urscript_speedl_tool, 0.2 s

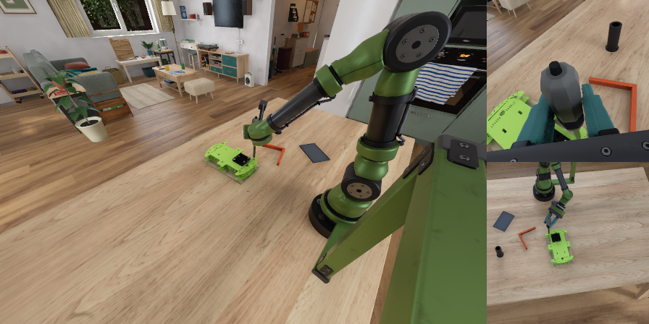R 49 355 581, 1 50 87, 100 -1 0, 36. Camera 553, 0 67 74, 100 0 0

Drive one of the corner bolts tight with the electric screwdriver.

speedl(in_tool([0.000, 0.000, 0.000, 0.00, 0.00, 0.00]), a=5)
rq_move(255)
